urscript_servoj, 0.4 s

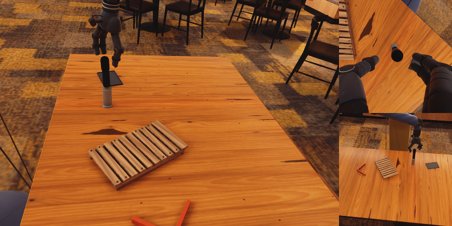R joints 95 0 -110 102 -68 6 71, 575 209 239, -9 2 -100, -51 86 6, 85, tips 0 -55 176, 15 53 178, -15 53 178. Torso joints 862. Base. Camera 592 -812 708, 20 79 -58, 98 -18 10
servoj([1.6586, -0.0048, -1.9115, 1.7764, -1.1892, 0.0984, 1.2328])
rq_move(112)
set_thumb([0.000, -0.055, 0.176])
set_index([0.015, 0.053, 0.178])
set_middle([-0.015, 0.053, 0.178])
set_torso([0.862])
set_base([0.000, 0.000, 0.0000])

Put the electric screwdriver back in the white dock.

servoj([1.7016, 0.0059, -1.8642, 1.7980, -1.2285, 0.1495, 1.2474])
rq_move(87)
set_thumb([0.000, -0.062, 0.176])
set_index([0.015, 0.061, 0.178])
set_middle([-0.015, 0.061, 0.178])
set_base([0.000, 0.000, -0.0001])
